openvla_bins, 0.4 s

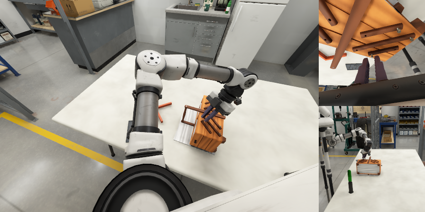R 222 56 580, -45 72 53, 39 70 -60, 14. Base. Head -16 49. Camera 664, 0 -65 -76

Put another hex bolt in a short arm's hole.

85 121 116 138 151 118 21 128 128 128 128 128
